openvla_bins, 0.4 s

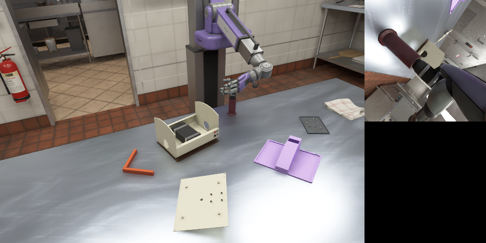R 218 -181 1299, -94 -1 35, -26 69 -68, 93, tips 15 -10 122, 21 103 119, 4 105 123, -12 105 119, -28 101 99. Base. Camera 711, -6 -84 -53

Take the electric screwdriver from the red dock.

128 128 128 128 128 128 123 136 154 128 128 91 123 128 101 124 128 108 129 128 120 130 128 128 128
